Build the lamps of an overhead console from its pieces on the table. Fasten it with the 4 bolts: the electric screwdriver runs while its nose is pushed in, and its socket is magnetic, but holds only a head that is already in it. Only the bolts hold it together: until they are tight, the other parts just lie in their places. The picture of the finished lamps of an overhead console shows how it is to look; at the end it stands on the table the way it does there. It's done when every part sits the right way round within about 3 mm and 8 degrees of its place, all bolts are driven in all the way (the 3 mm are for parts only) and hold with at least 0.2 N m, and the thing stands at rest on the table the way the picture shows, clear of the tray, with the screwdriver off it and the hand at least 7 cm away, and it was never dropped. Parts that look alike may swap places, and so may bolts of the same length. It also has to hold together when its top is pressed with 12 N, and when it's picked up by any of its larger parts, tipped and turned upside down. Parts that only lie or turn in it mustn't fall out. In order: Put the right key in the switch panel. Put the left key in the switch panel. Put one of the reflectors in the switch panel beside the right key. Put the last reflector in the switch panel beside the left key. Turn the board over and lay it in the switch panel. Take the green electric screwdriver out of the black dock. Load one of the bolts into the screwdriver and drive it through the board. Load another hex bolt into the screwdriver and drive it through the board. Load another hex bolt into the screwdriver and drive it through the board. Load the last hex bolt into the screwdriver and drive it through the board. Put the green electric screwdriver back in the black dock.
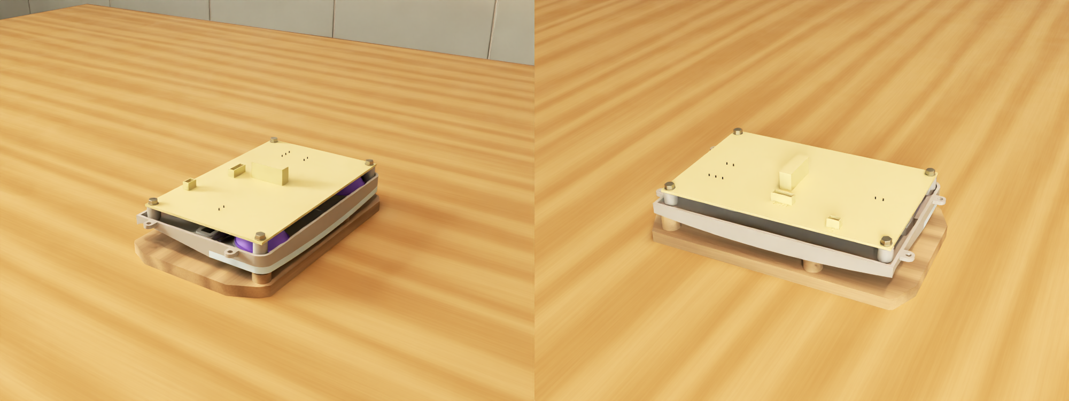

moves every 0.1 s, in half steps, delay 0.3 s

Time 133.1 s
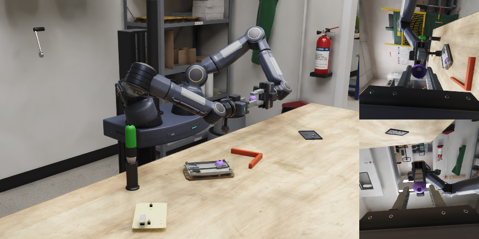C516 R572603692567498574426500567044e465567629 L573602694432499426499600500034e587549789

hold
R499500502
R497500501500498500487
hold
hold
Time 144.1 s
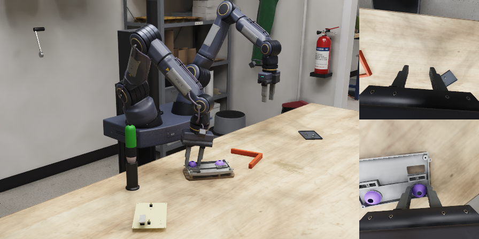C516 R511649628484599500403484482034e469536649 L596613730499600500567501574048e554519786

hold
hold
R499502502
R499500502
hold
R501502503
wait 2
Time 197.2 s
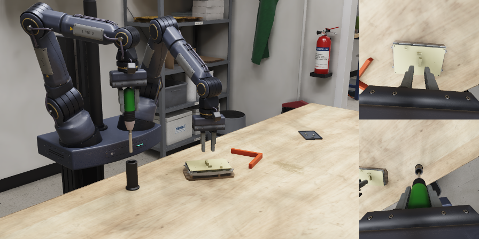C516 R460587591500600500406500465035e386516613 L525633623500600501401500483024e484529671

R521494420498466499500 L577502556498542499496
R521494416498464499500 L581502562500546500500
R519494424500466500500 L581502562500546500496
R515494435500470500500 L581500562500546500500
R512494453498478499500 L581502562500544500500
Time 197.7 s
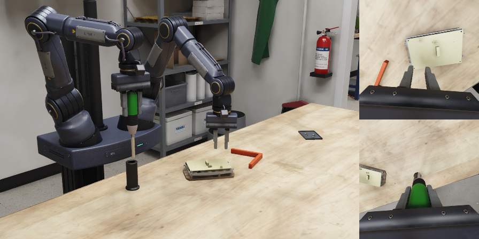C516 R464587577500600501416500445035e392519606 L539634633500600501400500510022e494529678

R507496471498486499500 L578502559500544500500
R505496483498492499500 L578502559500546500497
R501496492500496500500 L581502562500546500507
L577504561500546500500
R499496504 L577504561500546500500
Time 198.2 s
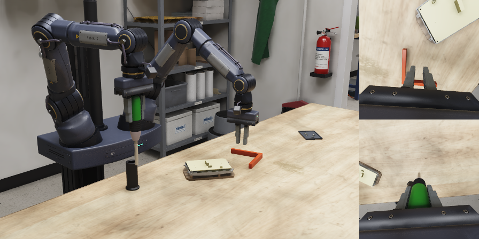C516 R468586561500600500431500427035e399524599 L560635648499600501412499548018e507532687

Re498506493 L581504562500546500497
L580502560498544499500
L578500559498546499496
L580502560500546500500
L573502555501542498500
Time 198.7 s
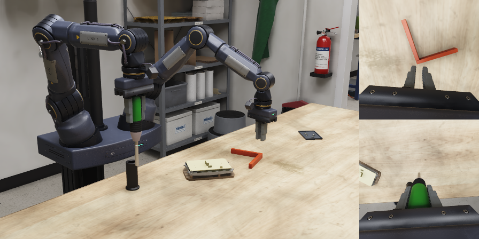C516 R468586560500600500433500426035e399525598 L581636664499600500439499579015e520540695

L561502546501536498500
L547500534500528500500
L533500524500518500503
L518498514500510500500
hold
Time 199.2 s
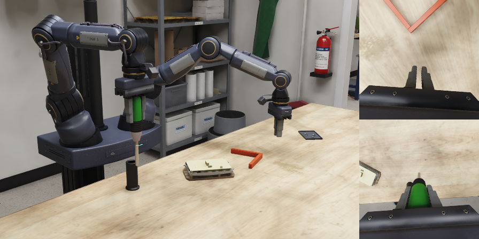C516 R469586560500600500433500426035e399525597 L600637678499600500472500596011e530551702

hold
L497498501499500497496
hold
L497498501500500500500
L498498499500500500505
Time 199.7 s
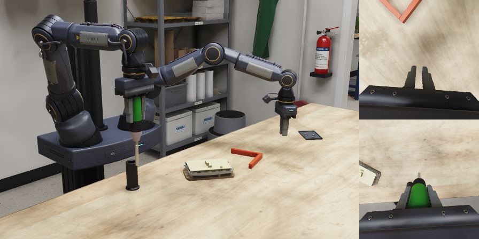C516 R468586560500600500433500426035e399525597 L605637681499600500482500598014e533556703

L497500501500500500514
L497498501
hold
hold
L497498501500500500504
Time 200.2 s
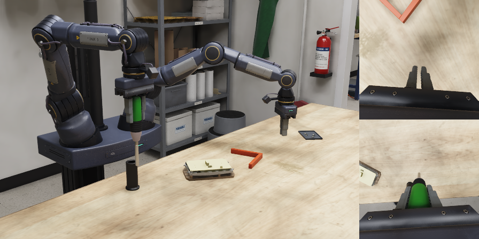C516 R469586560500600500433500426035e399525597 L605637681499600500482500598009e533555704

L497498501500500500488
hold
hold
B500503500
B500512500
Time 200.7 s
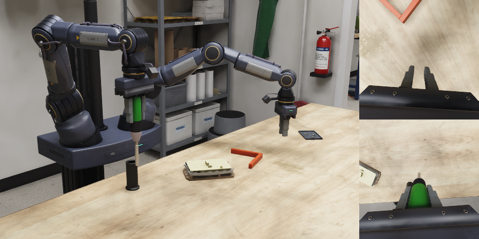C516 R468586560500600500433500426035e399525597 L605637681499600500482500598023e533555704

B500524500
B500536500
B499547500
B499556500
B499563500
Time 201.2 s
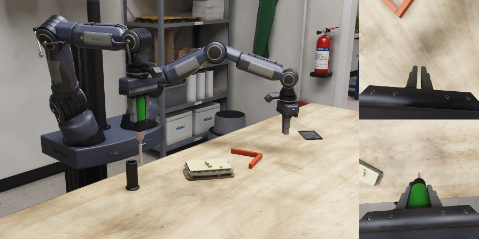C516 R472587564500600501433500426035e402525601 L609637685499600500482500598008e536555707

B500568500
L501500503 B500569500
B500569500
B499567500
B499563500
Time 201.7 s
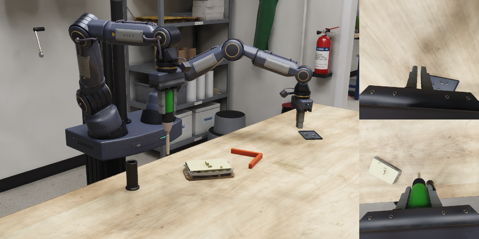C516 R493586588500600500433500426035e422525622 L630637708499600500482500598008e556555728

B499554500
B500545500
B500535500
B500524500
hold
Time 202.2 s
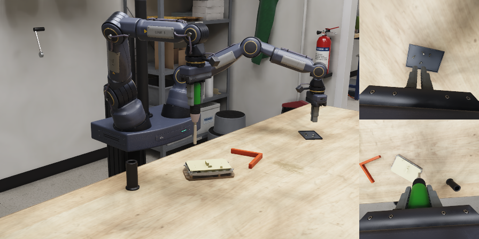C516 R515586611499600500433500426035e444525646 L651637732499600500482500598008e578555752

hold
hold
hold
hold
hold
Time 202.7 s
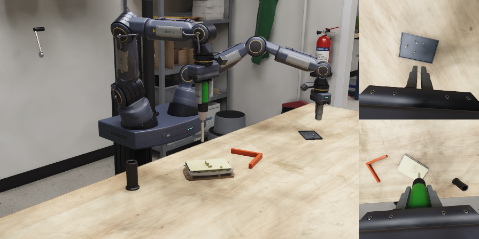C516 R520586616500600500432500426035e451525654 L656637737499600500482500598008e585555760

hold
hold
hold
hold
hold
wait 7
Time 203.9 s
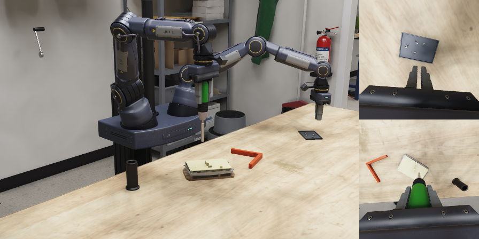C516 R520586616500600500433500426035e451525654 L656637737499600500482500598008e585555760

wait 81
L496500500500502500500
L491502501500504500500
L483506500500510500500
L474512500500516500500
L465518501500522500500
L463520500500524500500
L468518500498522499500
L478512500500514500500
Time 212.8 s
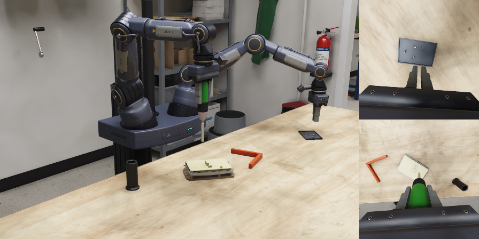C516 R520586616500600500433500426035e451525654 L653639737499600500490500600008e584553760

L487508501500508500500
hold
hold
hold
hold
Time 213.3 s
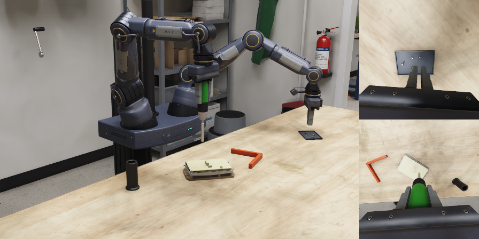C516 R520586616500600500433500426035e451525654 L647643737499600500504500600008e581549762

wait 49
L497500501
L497504501
L496512500
L493526502
L493534502
L495530502
L497522501
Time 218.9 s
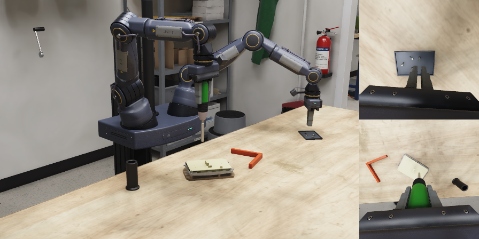C516 R520586616500600500433500426035e451525654 L647644737499600500504500600008e582549762

L498514499
L498510499
L497506501
L497504501501500498500
hold
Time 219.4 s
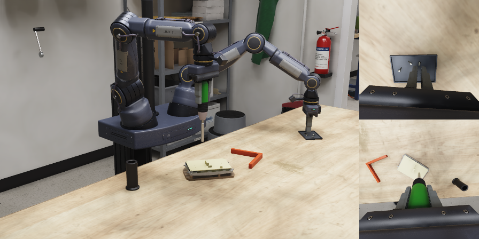C516 R520586616500600500433500426035e451525654 L646652737499600500504500600008e583552761

hold
hold
hold
hold
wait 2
L499498502
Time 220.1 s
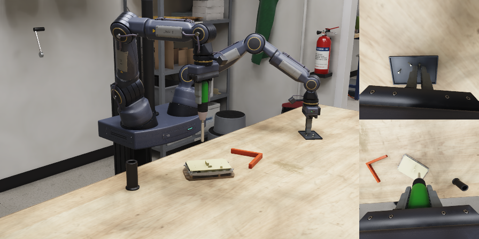C516 R520586616500600500433500426035e451525654 L646653737500600500504500600008e583553761

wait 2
L498500499
L498502499
L497502501
L499502502
L499502502
hold
L497500501
L497502501
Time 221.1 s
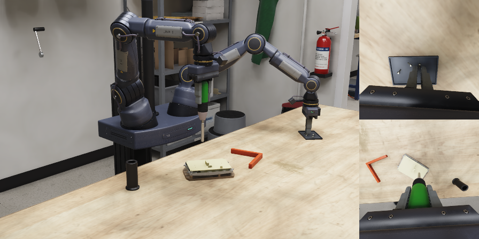C516 R520586616500600500433500426035e451525654 L646654737500600500504500600008e584553761

hold
L499502502
hold
L497502501
L498502499
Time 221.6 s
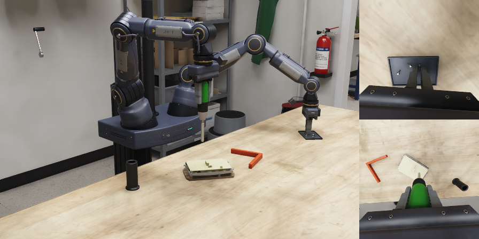C516 R520586616500600500433500426035e451525654 L646654737500600500504500600008e584553761

L497498501
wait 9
L498498499500500500497
hold
hold
hold
L499498502
hold
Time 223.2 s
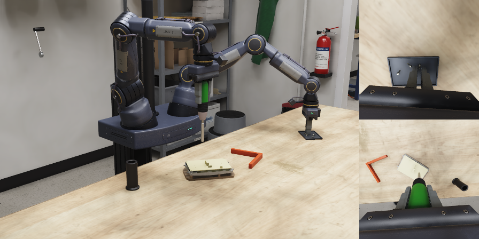C516 R520586616500600500433500426035e451525654 L646655737500600500504500600008e584554760

hold
L497498501500500500496
hold
hold
L498498499500500500509
hold
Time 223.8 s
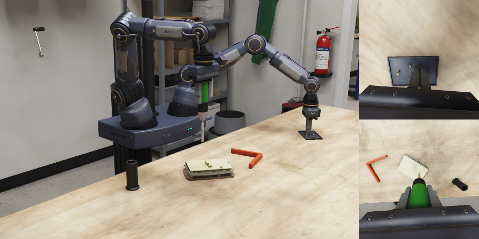C516 R520586616500600500433500426035e451525654 L646655737499600500504500600002e584554760

hold
L499498502
hold
L499492502
L498482499498500499509
L491464494497498503500
L480448486497496507500
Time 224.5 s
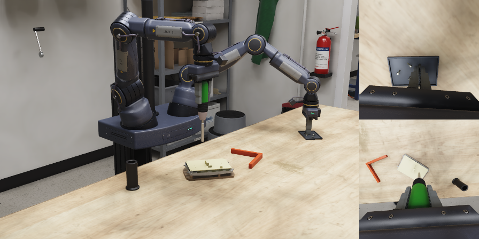C516 R520586616500600500433500426035e451525654 L646655737499600500504500600003e584554760

L458450466493492519500
L432466445487486532500
L413484431484482541500
L409490425483482543500
L407492424483480543500
